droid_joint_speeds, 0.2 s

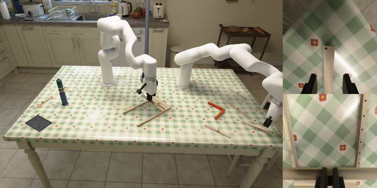R joints 48 14 -2 120 1 46 96, 407 32 110, 0 0 -100, -77 -64 0, 7. L joints -38 57 -1 53 1 71 9, 602 756 86, -3 -2 -100, 74 -67 0, 38. Camera 1507 12 891, -82 -3 -57, -4 100 1

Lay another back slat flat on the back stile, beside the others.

[0.10, 0.21, 0.07, -0.14, -0.01, -0.08, 0.13, 1.00, 0.00, 0.00, 0.00, 0.00, 0.00, 0.00, 0.00, 0.57]
